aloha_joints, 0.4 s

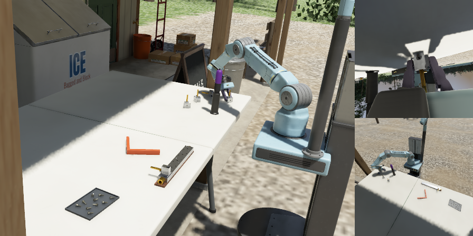R joints 35 64 -11 67 -31 106 -47, 451 -366 22, -53 32 -79, -52 -85 0, 29. Torso joints 455. Base. Camera -8 1811 720, 30 -88 -36, -93 -35 9
[0.619, 1.118, -0.197, 1.162, -0.544, 1.849, -0.816, 0.41, 0.455, 0.000, 0.000, 0.000]

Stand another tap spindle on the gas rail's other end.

[0.621, 1.118, -0.198, 1.164, -0.542, 1.844, -0.815, 0.41, 0.455, 0.000, 0.000, 0.000]
